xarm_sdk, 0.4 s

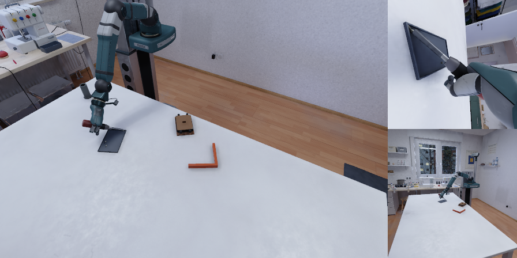R 184 -706 34, -35 -43 -83, 71 -70 7, 0, tips 35 65 102, 20 40 65, 5 40 64. Base. Camera 942 -1101 780, -31 63 -71, 89 46 2
arm.set_servo_cartesian([184.0, -705.7, 33.7, 175.2, 33.4, 42.6])
arm.set_gripper_position(0)
arm.move_thumb(34.7, 64.8, 102.4)
arm.move_index(20.3, 39.8, 64.5)
arm.move_middle(5.4, 40.2, 63.9)
base.move(0.0, 0.0, 0.0)

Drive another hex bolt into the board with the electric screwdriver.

arm.set_servo_cartesian([182.9, -709.1, 42.6, 174.7, 33.8, 42.3])
arm.move_thumb(34.2, 65.6, 102.0)
arm.move_index(21.5, 48.7, 58.3)
arm.move_middle(5.7, 45.1, 59.7)
base.move(0.2, 0.0, 0.0)
